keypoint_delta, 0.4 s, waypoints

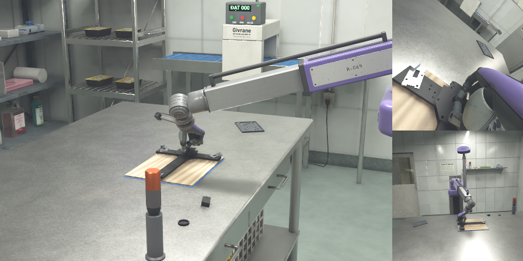R -35 631 1860, -5 100 2, 42 0 91, 0, tips 18 37 104, 19 56 103, 7 33 74, -8 30 67, -17 31 60. Base. Camera 652, 0 28 96, 100 1 0

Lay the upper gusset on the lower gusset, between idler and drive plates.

R506504495495500503495500503t500503499i500497498m500499501r500500499l501499501
